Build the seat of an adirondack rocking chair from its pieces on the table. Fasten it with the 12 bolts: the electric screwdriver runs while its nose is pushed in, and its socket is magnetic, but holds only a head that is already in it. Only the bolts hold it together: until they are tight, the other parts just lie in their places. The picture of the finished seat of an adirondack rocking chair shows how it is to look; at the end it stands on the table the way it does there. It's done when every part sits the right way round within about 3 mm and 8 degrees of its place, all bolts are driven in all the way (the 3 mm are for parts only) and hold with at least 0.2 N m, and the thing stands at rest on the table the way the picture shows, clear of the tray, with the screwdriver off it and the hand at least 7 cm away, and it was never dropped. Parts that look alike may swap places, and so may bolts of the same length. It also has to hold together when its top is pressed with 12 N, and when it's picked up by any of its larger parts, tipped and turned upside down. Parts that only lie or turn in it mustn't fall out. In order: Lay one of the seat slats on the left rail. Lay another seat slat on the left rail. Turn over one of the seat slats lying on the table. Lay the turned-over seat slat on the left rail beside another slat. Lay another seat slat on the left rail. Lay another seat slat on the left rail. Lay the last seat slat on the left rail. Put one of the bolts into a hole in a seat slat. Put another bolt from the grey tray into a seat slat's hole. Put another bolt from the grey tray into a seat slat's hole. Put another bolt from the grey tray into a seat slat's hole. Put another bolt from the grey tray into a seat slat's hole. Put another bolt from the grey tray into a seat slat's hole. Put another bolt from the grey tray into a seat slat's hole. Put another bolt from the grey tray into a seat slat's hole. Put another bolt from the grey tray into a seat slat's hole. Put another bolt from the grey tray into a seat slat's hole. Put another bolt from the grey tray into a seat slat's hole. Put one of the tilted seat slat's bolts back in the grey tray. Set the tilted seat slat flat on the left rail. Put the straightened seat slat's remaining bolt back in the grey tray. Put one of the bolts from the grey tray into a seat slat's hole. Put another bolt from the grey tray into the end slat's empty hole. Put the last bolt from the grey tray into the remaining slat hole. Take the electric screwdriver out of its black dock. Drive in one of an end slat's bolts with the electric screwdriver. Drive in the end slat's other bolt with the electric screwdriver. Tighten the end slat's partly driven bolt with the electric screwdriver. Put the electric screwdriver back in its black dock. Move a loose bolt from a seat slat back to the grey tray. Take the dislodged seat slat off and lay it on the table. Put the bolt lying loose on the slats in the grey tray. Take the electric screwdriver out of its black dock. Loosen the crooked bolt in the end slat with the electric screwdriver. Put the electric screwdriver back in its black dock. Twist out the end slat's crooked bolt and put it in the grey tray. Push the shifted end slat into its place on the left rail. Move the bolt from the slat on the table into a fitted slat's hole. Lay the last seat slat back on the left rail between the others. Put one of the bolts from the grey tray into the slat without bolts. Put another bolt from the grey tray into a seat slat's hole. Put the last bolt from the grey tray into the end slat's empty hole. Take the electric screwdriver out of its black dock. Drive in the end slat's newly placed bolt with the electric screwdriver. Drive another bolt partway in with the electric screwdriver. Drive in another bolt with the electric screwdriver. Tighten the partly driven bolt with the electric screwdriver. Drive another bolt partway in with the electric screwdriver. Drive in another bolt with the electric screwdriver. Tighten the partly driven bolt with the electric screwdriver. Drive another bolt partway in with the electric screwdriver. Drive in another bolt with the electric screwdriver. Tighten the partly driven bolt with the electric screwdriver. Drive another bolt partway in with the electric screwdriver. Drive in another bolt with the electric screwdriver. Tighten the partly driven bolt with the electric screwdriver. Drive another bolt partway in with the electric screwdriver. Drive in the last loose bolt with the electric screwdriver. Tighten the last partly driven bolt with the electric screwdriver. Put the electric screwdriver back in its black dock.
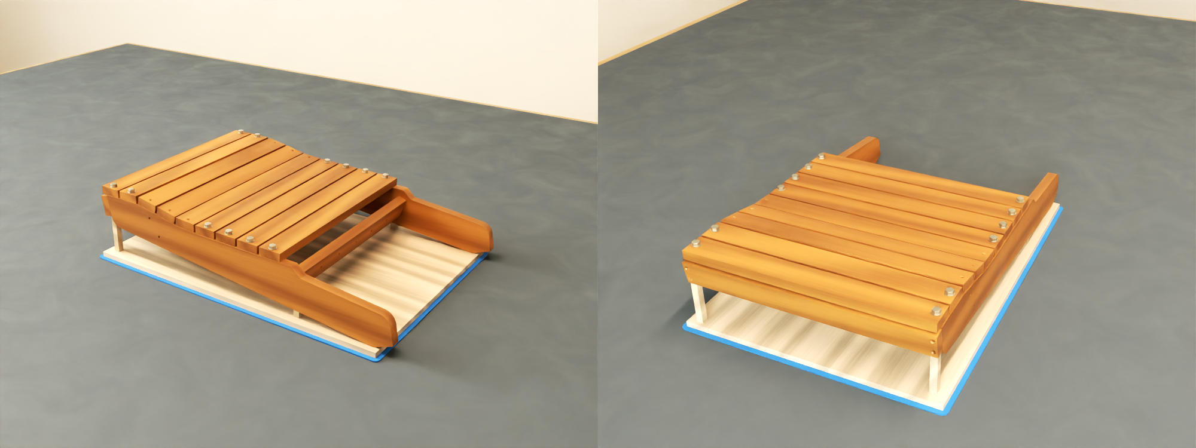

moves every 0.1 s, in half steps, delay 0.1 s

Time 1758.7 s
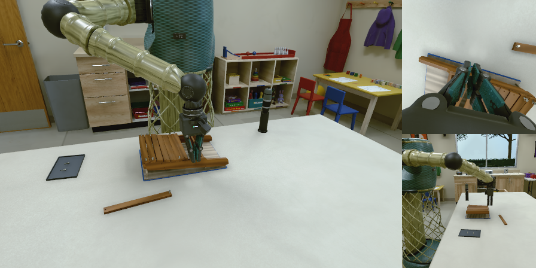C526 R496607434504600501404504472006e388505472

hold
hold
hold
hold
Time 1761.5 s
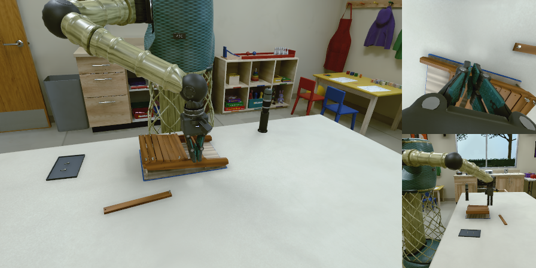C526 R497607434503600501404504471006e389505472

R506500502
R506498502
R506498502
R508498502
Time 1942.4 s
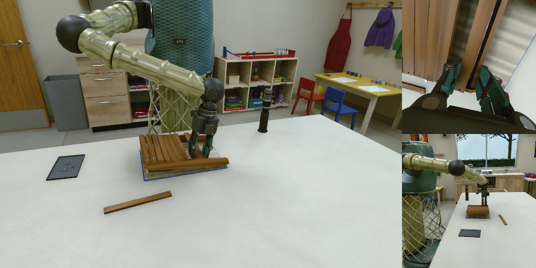C526 R499614449483598495594518528039e397517471

hold
hold
R500498500500500500487
hold
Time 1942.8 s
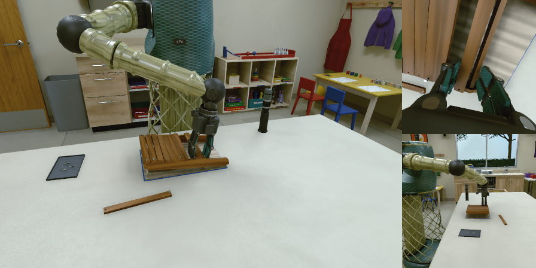C526 R500614450482598495594519528045e398517471

hold
hold
hold
hold
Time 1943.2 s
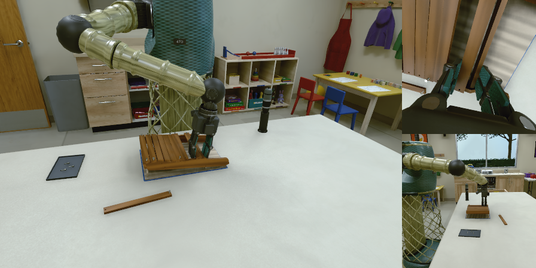C526 R499614450482598495594519528039e398517471

hold
hold
hold
hold
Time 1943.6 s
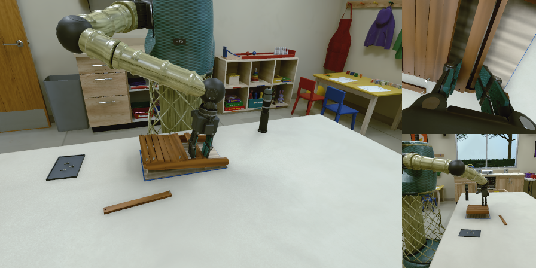C526 R499614450482598495594519528039e398517471

hold
hold
hold
hold
hold
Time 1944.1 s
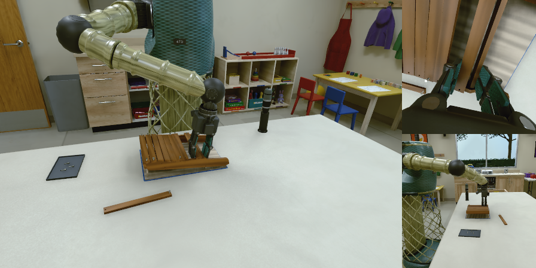C526 R499614450482598495594518528039e398517471

hold
hold
hold
hold
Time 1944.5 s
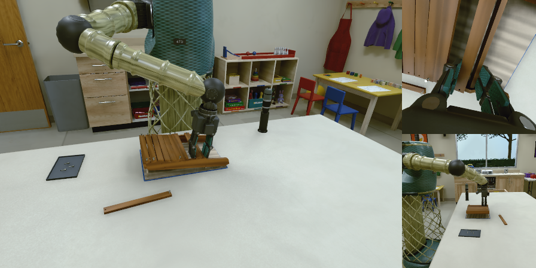C526 R499614450482598495594518528039e398517471

hold
hold
hold
hold
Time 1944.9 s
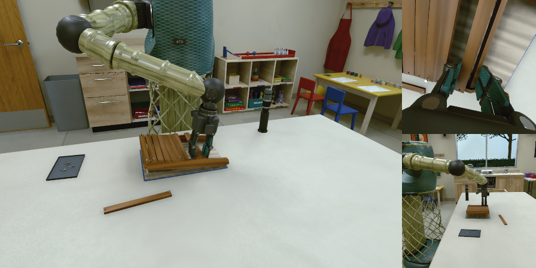C526 R499614450482598495594518528039e398517471

hold
hold
hold
hold
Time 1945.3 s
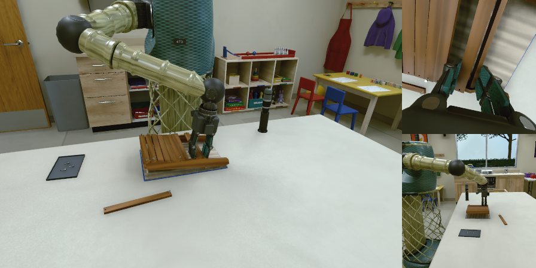C526 R499614450482598495594518528039e398517471

hold
hold
hold
hold
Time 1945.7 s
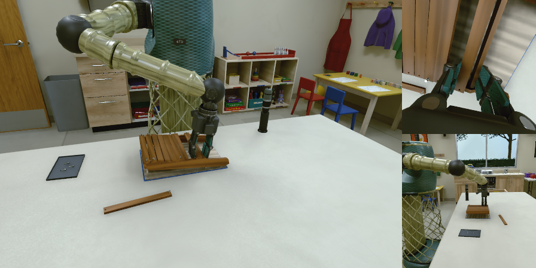C526 R499614450482598495594518528039e398517471

hold
hold
hold
hold
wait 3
